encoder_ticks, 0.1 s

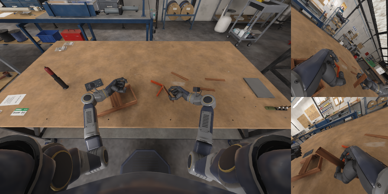R joints 44 11 -24 94 64 -75 6, 494 -151 139, 2 87 -50, 100 -4 -3, 11, tips 17 29 106, 18 66 107, 6 45 63, -10 43 56, -22 42 51. L joints 19 13 -1 86 83 -71 6, 522 113 202, 2 -99 -10, -100 -2 -2, 21, tips 17 -21 106, 17 -72 108, 6 -43 74, -10 -40 66, -21 -39 60. Torso joints 579. Base. Head 0 55. Camera 105 0 669, 57 0 -82, 0 -100 0
2543,2171,1772,3121,2772,1199,2118,11,17,29,106,18,66,107,6,45,63,-10,43,56,-22,42,51,2269,2194,2037,3024,2997,1243,2114,21,17,-21,106,17,-72,108,6,-43,74,-10,-40,66,-21,-39,60,579,0,0,2048,2047,2673

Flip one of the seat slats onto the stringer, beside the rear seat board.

2506,2159,1738,3086,2860,1287,2131,0,19,41,102,20,55,102,6,45,63,-11,42,56,-21,42,51,2215,2183,2024,2973,3082,1307,2091,22,16,-21,106,17,-73,108,6,-44,74,-10,-40,66,-21,-39,59,579,0,0,2048,2047,2673
